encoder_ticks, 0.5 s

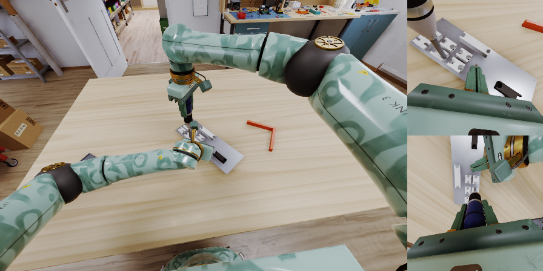R joints 107 3 -97 63 130 -104 35, 578 2 173, 1 0 -100, -84 55 -1, 33. L joints 66 16 -87 101 36 -78 -92, 524 -52 23, 63 -33 -70, -47 -88 0, 2. Torso joints 251. Base. Camera 178 -9 520, 63 -8 -78, -12 -99 0
3263,2085,946,2762,3530,861,2445,33,2795,2234,1054,3200,2459,1160,996,2,251,0,0,2048

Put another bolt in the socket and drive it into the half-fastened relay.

3257,2081,945,2756,3528,862,2442,23,2795,2231,1053,3192,2462,1166,992,0,250,0,0,2048
